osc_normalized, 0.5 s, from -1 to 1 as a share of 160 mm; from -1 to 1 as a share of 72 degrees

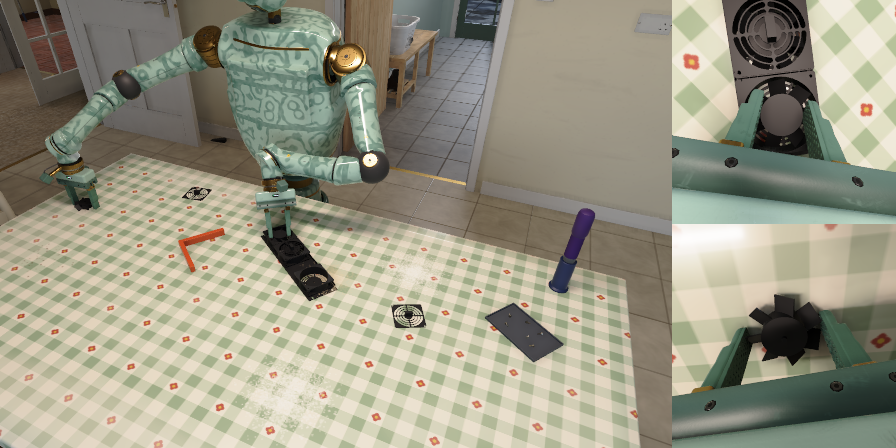R 508 -491 13, 0 0 -100, 14 -99 0, 68. L 405 171 35, 40 30 -87, 58 -81 -1, 40. Base. Camera 1301 755 821, -74 -34 -58, -42 91 1

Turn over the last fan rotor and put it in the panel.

[0.000, 0.000, 0.000, 0.000, 0.000, 0.000, -0.17, 0.000, 0.006, 0.003, 0.000, 0.000, 0.000, 0.36, 0.000, 0.000, 0.000]
